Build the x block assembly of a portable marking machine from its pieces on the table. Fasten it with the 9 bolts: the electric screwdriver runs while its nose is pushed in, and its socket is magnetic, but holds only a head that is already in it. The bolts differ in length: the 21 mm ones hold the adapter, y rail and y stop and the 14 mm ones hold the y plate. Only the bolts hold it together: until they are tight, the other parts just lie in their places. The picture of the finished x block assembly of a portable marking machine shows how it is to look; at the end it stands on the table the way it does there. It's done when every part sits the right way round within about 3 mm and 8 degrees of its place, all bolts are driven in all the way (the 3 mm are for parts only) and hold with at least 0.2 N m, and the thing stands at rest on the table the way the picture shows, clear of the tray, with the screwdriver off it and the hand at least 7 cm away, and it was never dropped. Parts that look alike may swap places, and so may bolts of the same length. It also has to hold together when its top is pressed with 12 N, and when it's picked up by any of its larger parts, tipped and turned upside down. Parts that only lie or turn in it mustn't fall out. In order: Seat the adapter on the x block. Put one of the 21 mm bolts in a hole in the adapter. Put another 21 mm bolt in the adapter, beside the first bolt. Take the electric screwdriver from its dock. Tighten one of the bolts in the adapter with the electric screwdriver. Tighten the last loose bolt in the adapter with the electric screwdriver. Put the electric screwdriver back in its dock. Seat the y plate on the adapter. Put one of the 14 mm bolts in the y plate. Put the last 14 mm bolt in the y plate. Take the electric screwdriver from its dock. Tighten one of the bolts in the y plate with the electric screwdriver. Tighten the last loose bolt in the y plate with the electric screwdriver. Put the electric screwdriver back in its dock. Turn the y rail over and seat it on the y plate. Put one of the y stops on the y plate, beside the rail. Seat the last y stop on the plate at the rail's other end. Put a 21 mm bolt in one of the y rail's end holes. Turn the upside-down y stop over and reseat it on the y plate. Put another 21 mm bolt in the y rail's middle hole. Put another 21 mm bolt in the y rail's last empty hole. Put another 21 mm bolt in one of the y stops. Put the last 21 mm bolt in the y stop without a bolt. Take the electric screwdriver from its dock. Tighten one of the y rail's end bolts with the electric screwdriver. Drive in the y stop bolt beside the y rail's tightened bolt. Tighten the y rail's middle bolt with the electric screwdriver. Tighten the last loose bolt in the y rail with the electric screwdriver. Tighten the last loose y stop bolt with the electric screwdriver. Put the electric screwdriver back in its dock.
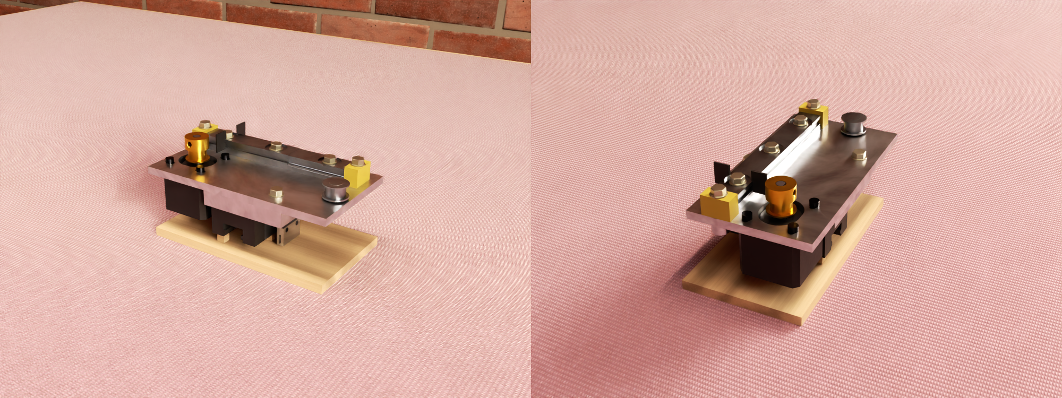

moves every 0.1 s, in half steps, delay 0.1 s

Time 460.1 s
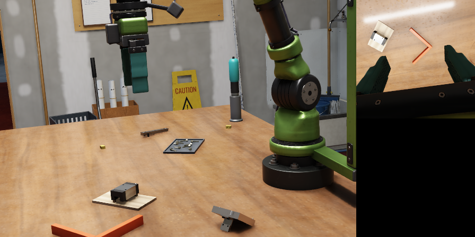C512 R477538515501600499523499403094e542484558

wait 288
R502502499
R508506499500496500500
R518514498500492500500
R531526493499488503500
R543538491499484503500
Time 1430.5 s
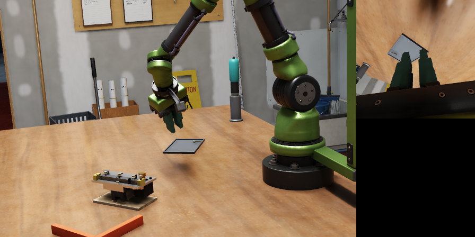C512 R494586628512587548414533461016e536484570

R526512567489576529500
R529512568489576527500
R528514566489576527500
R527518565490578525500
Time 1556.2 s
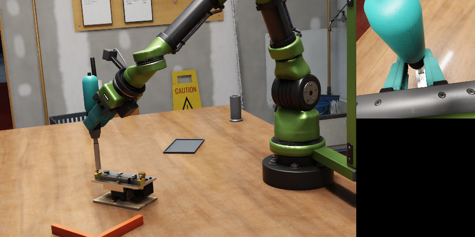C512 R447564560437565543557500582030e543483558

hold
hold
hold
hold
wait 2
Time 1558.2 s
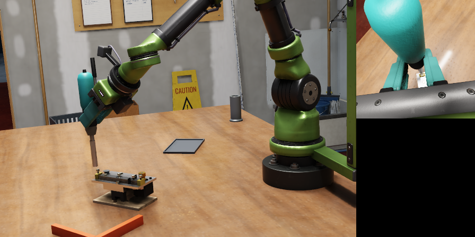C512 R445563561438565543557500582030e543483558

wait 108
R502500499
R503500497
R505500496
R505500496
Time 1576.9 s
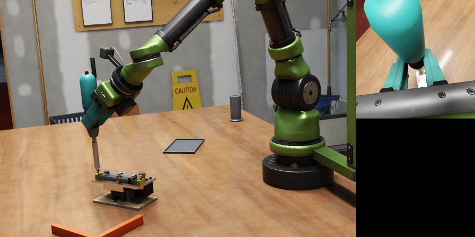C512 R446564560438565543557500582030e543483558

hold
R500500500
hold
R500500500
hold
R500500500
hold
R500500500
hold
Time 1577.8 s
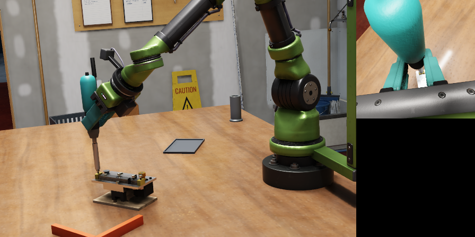C512 R446564560438565543557500582030e543483558

hold
R500500500
hold
hold
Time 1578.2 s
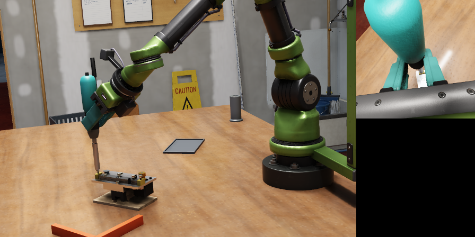C512 R446564560438565543557500582030e543483558

hold
R502502499
hold
R502500499
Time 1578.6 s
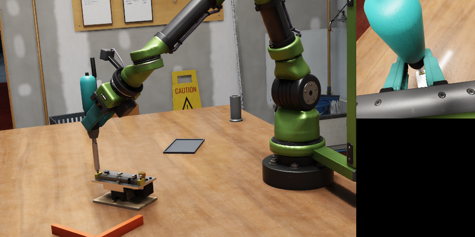C512 R446564560438565543557500582030e543483558

hold
hold
hold
Re496500508
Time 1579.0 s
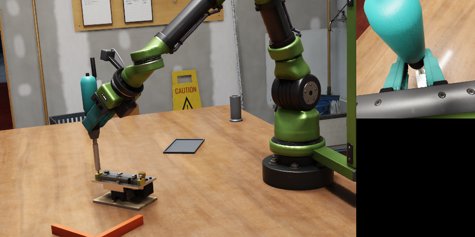C512 R447565560438565543557500582030e543483558

hold
hold
R499498498
hold
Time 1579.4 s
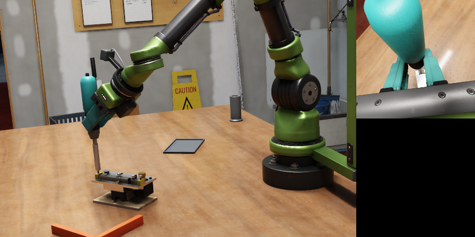C512 R447565560438566543557500582030e542483559

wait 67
R502500499
R504502499
hold
hold
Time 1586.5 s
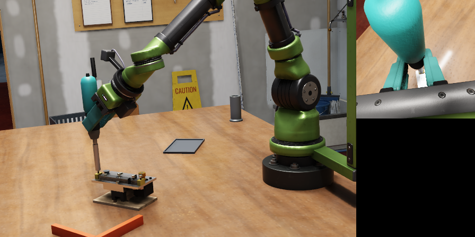C512 R447565560438565543557500582030e542483559

R502502499500500500500
hold
hold
hold
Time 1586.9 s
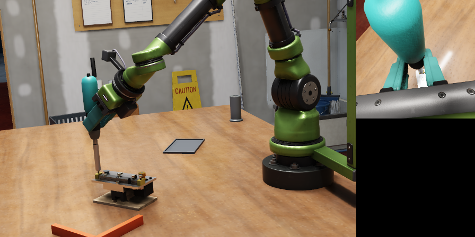C512 R447565560437565544557500582030e542483558

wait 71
R503506501
hold
R503506501
hold
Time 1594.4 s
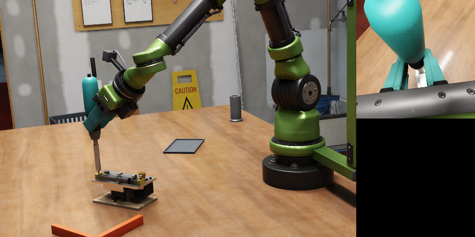C512 R447565560437564543557500582030e543483558

R503506501
R503508501
hold
hold
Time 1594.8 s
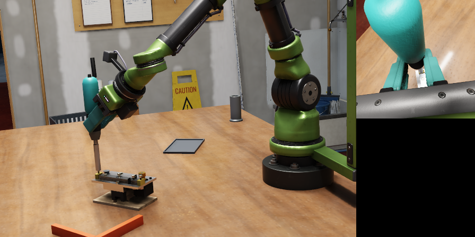C512 R447565560437564543557501582030e543483558

R503508501
hold
hold
hold
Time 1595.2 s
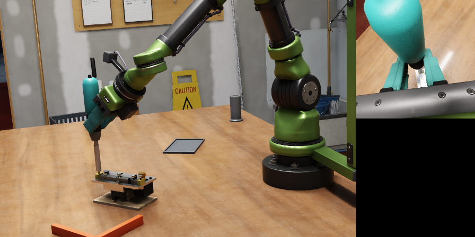C512 R447566560437564543557500582030e542483558

R501508502
hold
hold
hold
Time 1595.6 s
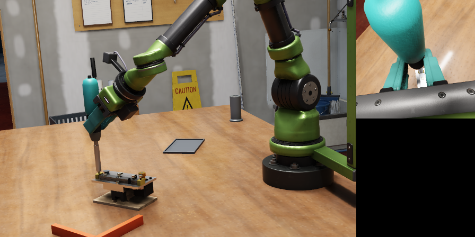C512 R447566560437565543557500582030e542483558

R501508502
hold
hold
hold
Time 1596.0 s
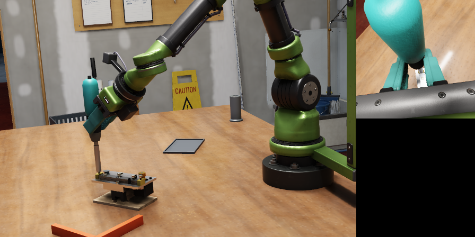C512 R447566560437565543557500582030e542483558

hold
hold
hold
hold
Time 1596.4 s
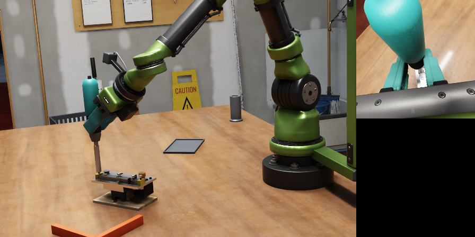C512 R447566560437565543557500582030e542483558

hold
hold
hold
hold
